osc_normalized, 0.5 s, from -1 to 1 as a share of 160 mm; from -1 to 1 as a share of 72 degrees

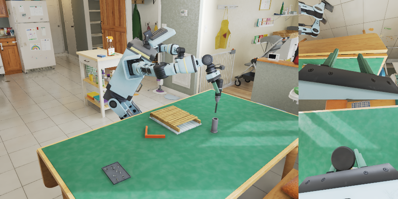R 662 -597 300, 40 -24 -88, -51 -86 0, 36. L 439 303 182, 7 -33 -94, 93 37 -6, 59. Base. Camera 384 -2042 804, -11 92 -37, 99 12 0

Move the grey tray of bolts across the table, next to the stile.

[0.001, -0.003, -0.001, 0.000, 0.000, 0.000, 0.52, 0.000, 0.000, 0.000, 0.000, 0.000, 0.000, -0.08, -0.096, -0.139, -0.089]
